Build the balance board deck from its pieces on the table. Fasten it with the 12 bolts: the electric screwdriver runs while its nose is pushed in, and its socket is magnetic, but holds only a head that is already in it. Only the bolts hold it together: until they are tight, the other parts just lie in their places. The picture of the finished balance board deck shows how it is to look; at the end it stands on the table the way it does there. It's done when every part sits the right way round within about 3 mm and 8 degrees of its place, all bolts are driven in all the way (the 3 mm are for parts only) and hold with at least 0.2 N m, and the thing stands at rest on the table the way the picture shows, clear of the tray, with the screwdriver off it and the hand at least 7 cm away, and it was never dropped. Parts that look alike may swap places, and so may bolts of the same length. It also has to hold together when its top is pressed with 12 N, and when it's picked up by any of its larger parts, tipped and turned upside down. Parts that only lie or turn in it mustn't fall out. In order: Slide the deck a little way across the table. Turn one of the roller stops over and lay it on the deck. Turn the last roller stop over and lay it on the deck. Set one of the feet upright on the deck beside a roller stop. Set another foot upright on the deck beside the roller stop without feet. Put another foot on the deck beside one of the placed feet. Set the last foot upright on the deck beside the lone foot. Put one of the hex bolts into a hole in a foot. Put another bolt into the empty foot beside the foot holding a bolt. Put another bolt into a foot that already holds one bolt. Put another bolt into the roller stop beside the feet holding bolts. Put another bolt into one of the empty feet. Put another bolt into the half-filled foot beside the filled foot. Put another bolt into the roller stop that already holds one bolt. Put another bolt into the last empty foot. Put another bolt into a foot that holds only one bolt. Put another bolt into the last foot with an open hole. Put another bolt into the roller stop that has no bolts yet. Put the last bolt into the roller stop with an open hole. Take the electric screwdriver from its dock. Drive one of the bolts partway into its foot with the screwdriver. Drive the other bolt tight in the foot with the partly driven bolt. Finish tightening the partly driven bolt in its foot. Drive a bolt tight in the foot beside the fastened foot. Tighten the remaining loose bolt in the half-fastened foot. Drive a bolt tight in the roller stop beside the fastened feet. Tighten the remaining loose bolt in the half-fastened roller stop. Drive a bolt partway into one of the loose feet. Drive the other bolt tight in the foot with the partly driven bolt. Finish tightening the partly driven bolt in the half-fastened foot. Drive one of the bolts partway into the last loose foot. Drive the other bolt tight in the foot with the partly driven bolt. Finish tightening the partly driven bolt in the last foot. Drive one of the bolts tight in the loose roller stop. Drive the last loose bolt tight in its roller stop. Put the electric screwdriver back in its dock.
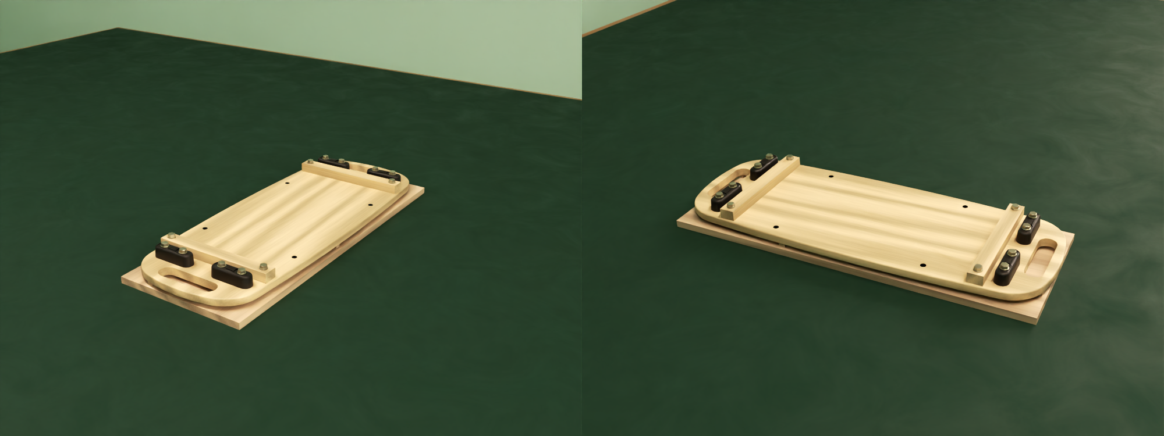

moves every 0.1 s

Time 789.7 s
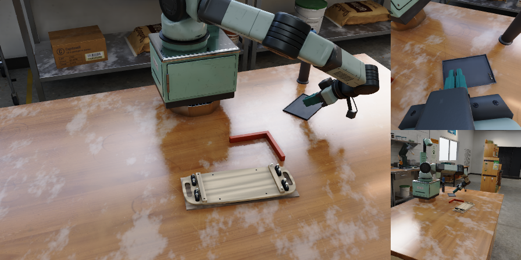C537 R599682540448567553566492575006e562602493

R474484476505514490500e445481451
R472487474504516490500
R472490474503517491500
R471491474502517492500
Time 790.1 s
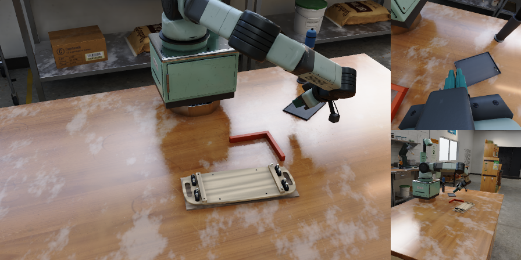C537 R587676529473570567580477556006e538594474

R470490473501518494500
R469490471499518495500
R470490470496518497500
R470491471494517499500
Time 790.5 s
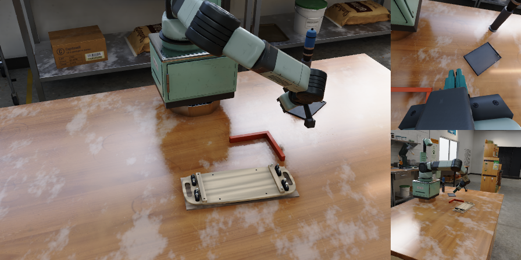C537 R574672518495573568590473535006e513586466

R469492472492517501500
R470495474490516502500
R470497474488515502500
R471498474487514503500
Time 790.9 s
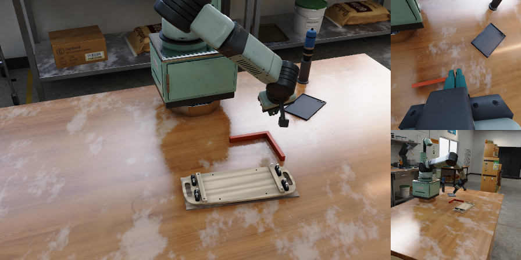C537 R562670507508583556596479517006e496572467

R470498473486513504500
R471498473486511505500
R470499473485511505500
R469499473484510505500
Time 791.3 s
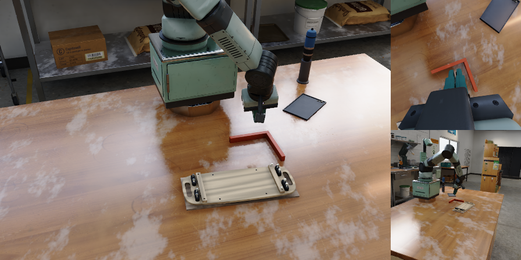C537 R549670496510593536599488504006e490556474

R469500474484510505500
R470502473483509506500
R470504472483509506500
R471504472483508506500
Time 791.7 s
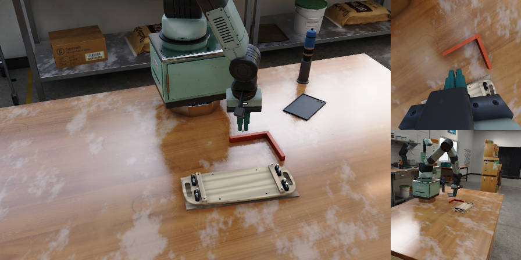C537 R537671485506599512600495492006e495542483

R474503474484508505500
R482501482488505503500
R487502487492504503500e527491513
R489502489493503503500e526496510
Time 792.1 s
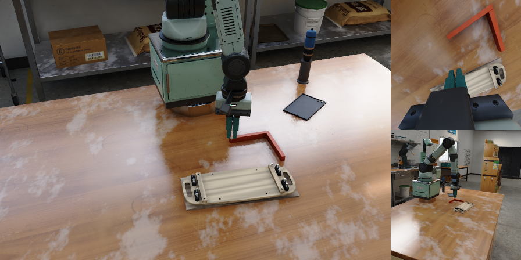C537 R529672478501600497599498485006e508535490

R490503488493503502500e529497511
R488502490493503502500
R484503488492504504500
R481504482489505504500
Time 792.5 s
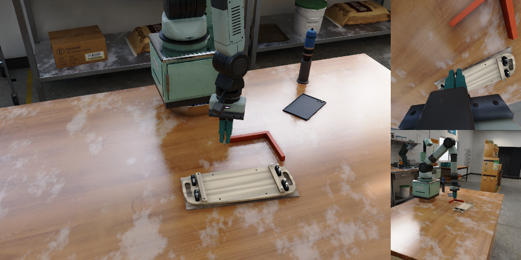C537 R524673473496599486598501481006e513535492

R479505478487506503500
R475506475484507504500
R473508475483507505500
R475510475484507505500e471527477
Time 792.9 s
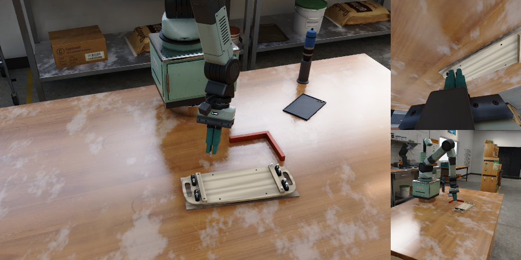C537 R514676463489593466596501471006e500541483

R478512478485506504500e468531477
R482513482488505503500e470532479
R486512488491504502500e476529484
R491510494495502502500e483523488
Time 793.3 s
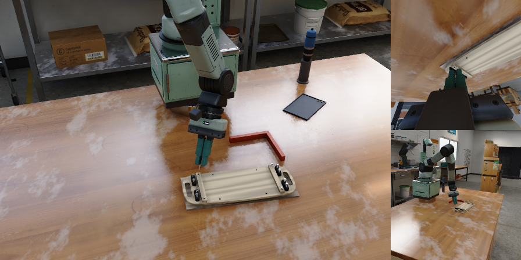C537 R507681457482587453594500465006e489553475

R496509498497501501500
R499506499e491511495
Re490507497
R500501500
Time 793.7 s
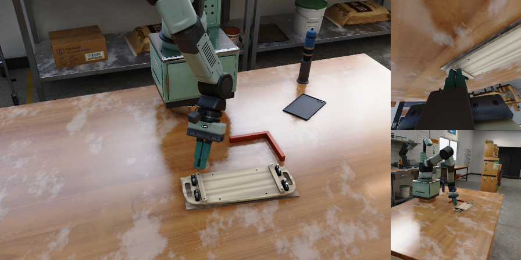C537 R506683456481586452593500464006e484559473

hold
hold
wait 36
R500502501501500500500e495504499
R499504501
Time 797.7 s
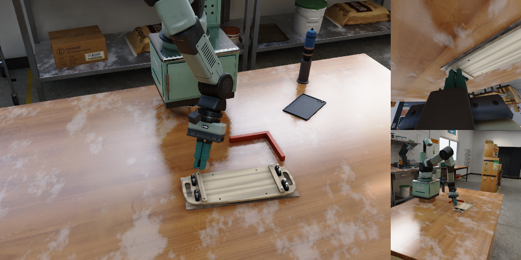C537 R506684456481586452593500464006e483560473

hold
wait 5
R501500500
R502501501
hold
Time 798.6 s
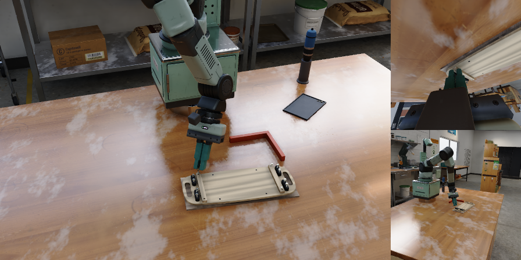C537 R506684457481586453593501464006e483561472

hold
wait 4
R499499499
R498499499
hold
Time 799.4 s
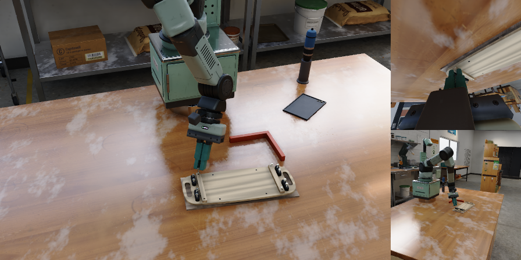C537 R506684456481586453593501464006e482561472

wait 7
R501500499
hold
hold
hold
hold
hold
hold
R500501500
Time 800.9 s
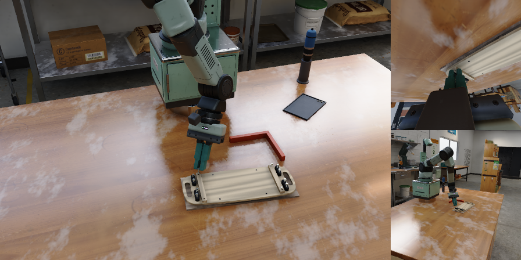C537 R506684456481586453593501464006e483561472

R500502500
R500502500
R500502500
hold
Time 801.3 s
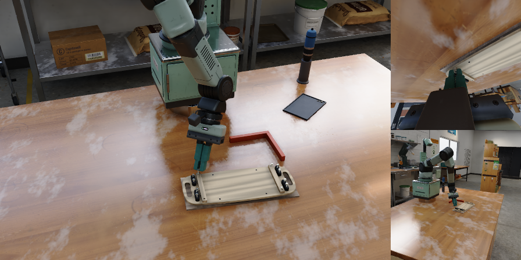C537 R506685456482586453593501464006e482561472

R500502500
hold
hold
R500501501
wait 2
R500502500
hold
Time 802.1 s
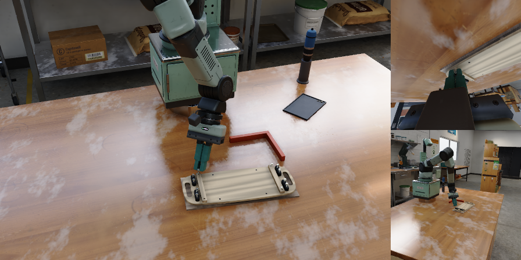C537 R506685456481586452593501464006e483562472

hold
hold
R500501500
hold
hold
R500502500
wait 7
R500501500
R500500500
R499498500
hold
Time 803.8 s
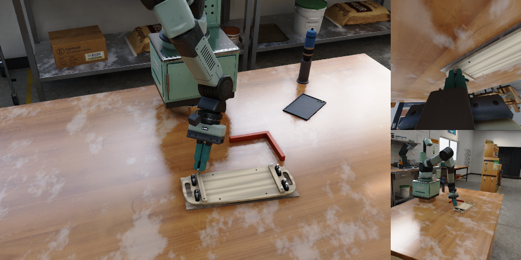C537 R506685456481586453593501464006e483561472

R500498500
hold
hold
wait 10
R500500501
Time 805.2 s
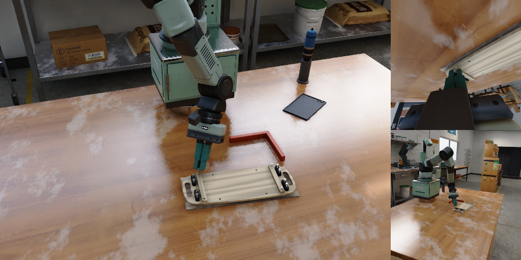C537 R506684456481586453593501464006e482561472

hold
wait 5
R500501500
hold
R500502500
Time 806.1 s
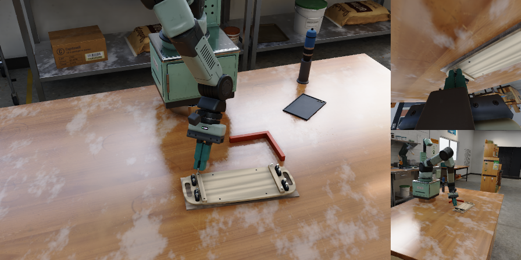C537 R506685457482586453593501464006e482561472

hold
R500502500
hold
R499502500
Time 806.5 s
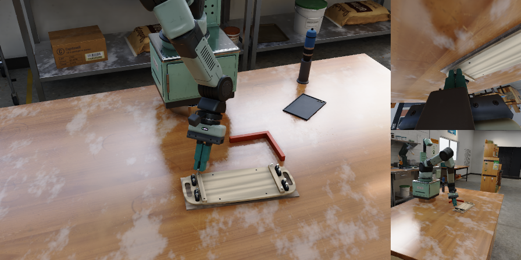C537 R506685457482586453593501464006e482562472

hold
R500502500
hold
R500502500
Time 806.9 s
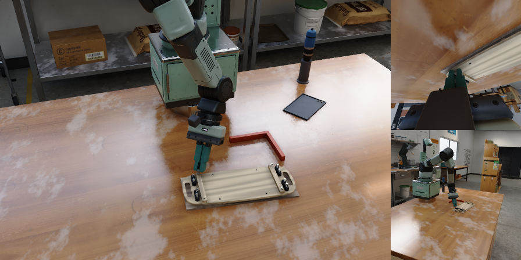C537 R506686457481586453593501464006e482562472

hold
R500502500
hold
R500502500
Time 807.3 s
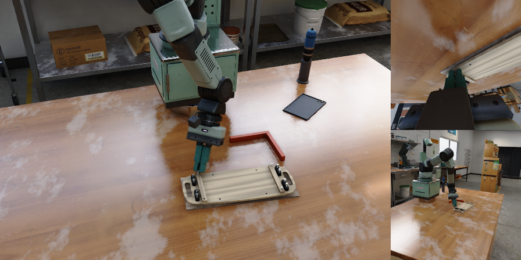C537 R506687457481586453593501464006e482563471

hold
R500502500
hold
R500502500
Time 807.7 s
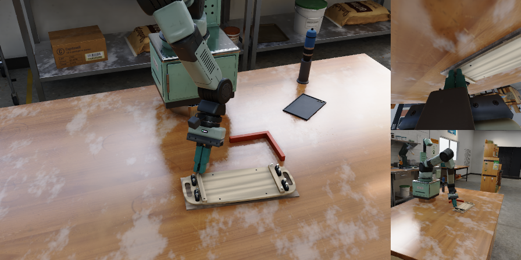C537 R506687457481586453593501464006e482564471

hold
R500502500
hold
hold
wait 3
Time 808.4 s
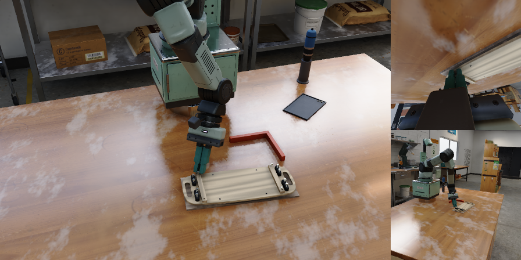C537 R506688457481586452593501464006e482564471

hold
Re496503500
R500501500
R500500501501500500507e490504500
hold
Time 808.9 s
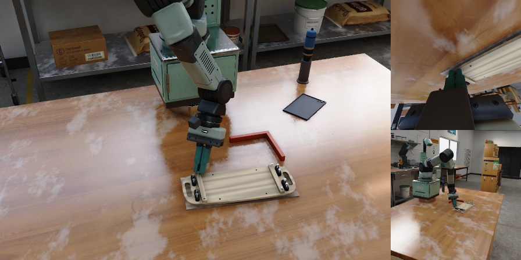C537 R506688457481586453593501464006e481565471

hold
hold
hold
hold
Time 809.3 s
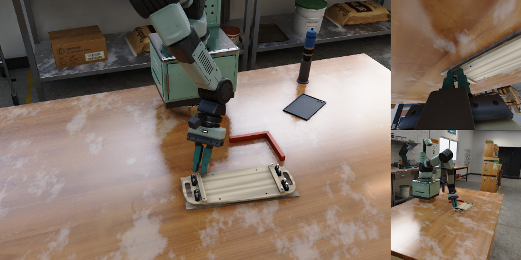C537 R506688457481586453593501464013e480566471

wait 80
R500499500
R499497500
R500494501
R504490504501499501500
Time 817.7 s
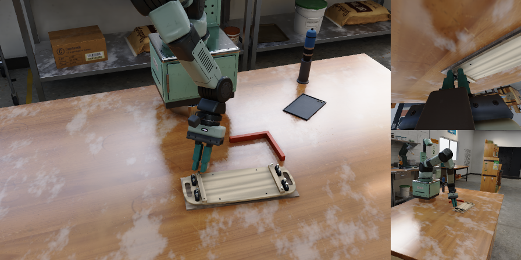C537 R506686457481586453593501464013e479564471

R510486508502497503497
R516483514504494505500
R523482521506492507507
R530483527509491508500
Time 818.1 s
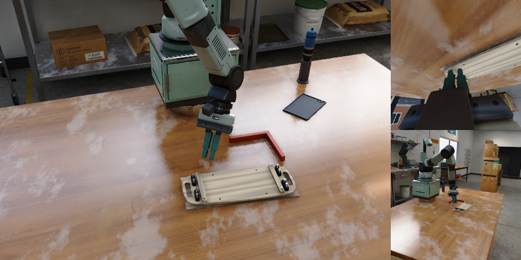C537 R514679464479588457596510473010e488557474

R534485531511490510500
R536486534512489511500
R537488536514490511500e542490510
R538490536515491511500
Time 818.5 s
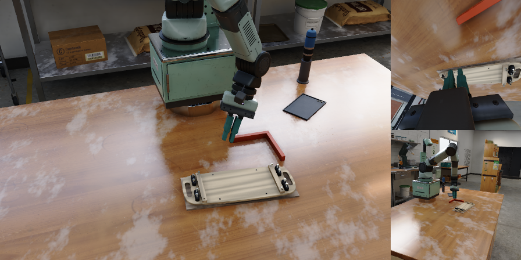C537 R528673478471591469596528491010e506550478

R539490535515491511500
R539491535516492510500e530506504
R539492535517493509500
R538495535518494508500
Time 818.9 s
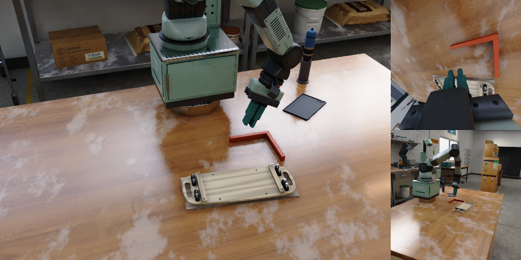C537 R544670492461591486591540509010e519552480

R538498536518494508500e525524495
R539499535518494507500
R541498535519494505500
R540499534519495504500
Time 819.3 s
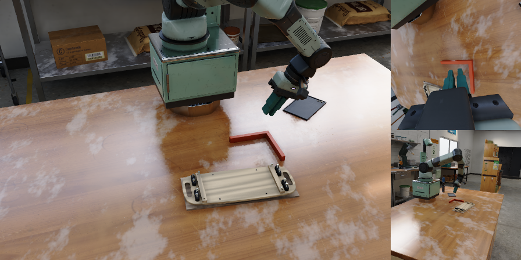C537 R561669506454588506586543528010e530562479

R540501535519494503500e525535498
R538504535519494502500
R537505535519494501500
R538505536519494500500
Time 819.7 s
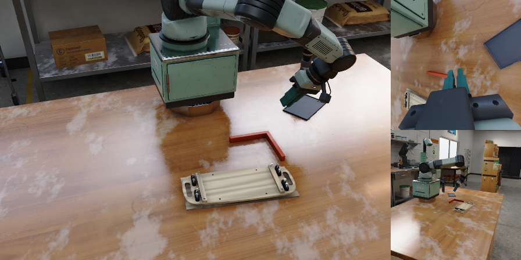C537 R575670518450584523582537544010e541576479

R537505536519493499500
R536506536519493498500
R536507536518492497500
R536508533517492497500e527537519
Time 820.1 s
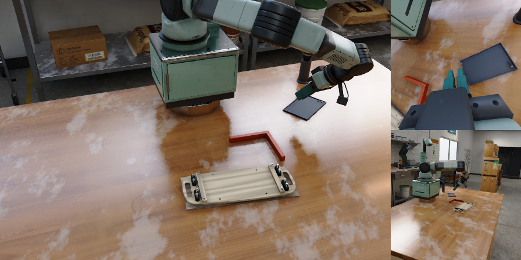C537 R592672535448576540576519562010e552591484

R538510533517491496500
R539512535517490496500
R537514535516489496500
R535516533514489496500
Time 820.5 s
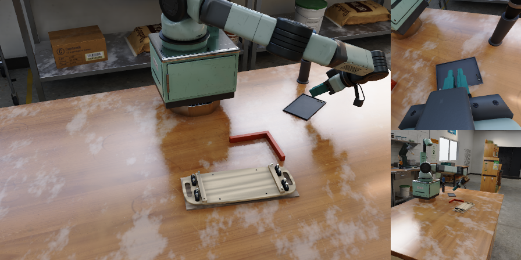C537 R607677548445567549566499575010e565606497

R530516528511491496500
R524516523509493496500
R516515515506495497500
R509513508503497498500
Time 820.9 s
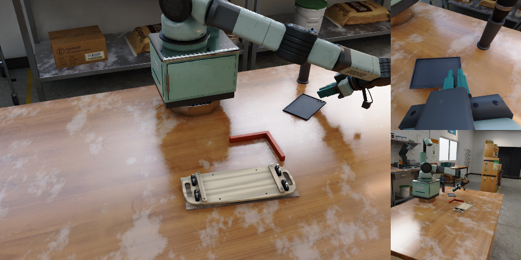C537 R616683556443564552558487580010e574616512

R504509503
R502505501500500500500
R501503500
hold
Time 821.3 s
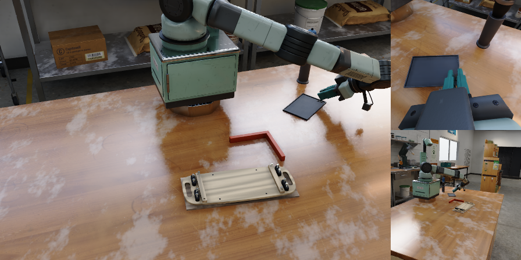C537 R617686557443564552558487580010e575618516

hold
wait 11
R500501500
R500503500
R499506500
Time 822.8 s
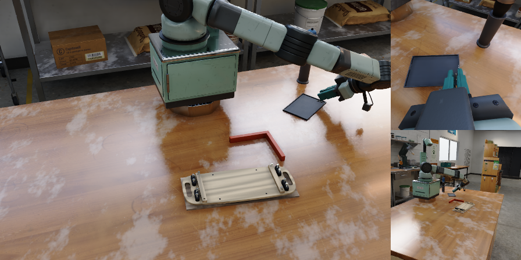C537 R617686557443564552558487580010e575619516

R499506500
R499506499
R500505499
R499505500
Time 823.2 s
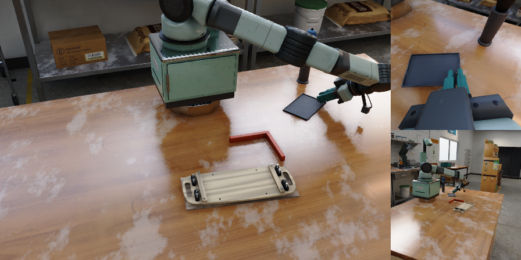C537 R616688557443564552558487580010e575620517

R499504500
hold
hold
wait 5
R501500500
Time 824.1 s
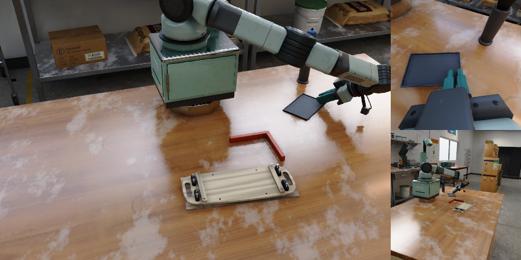C537 R616689557443564552558487580010e575621517

hold
hold
hold
hold
hold
hold
hold
hold
R500501500
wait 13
R500501500500500500497
hold
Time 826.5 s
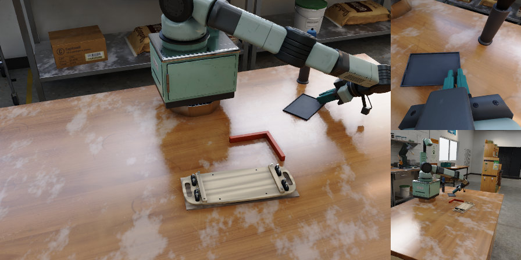C537 R617689557443564552558487580009e575621517

R500501501500500500497
R500501501500500500497
hold
hold
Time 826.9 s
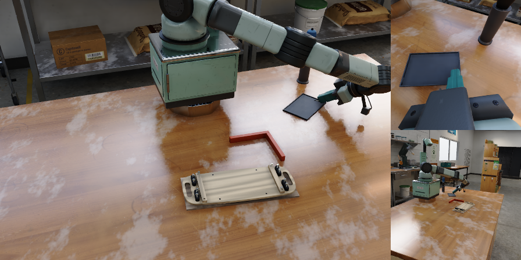C537 R617689557443564552558487580000e576621518

R500500500
hold
hold
R500500500500500500510
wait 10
R500499501
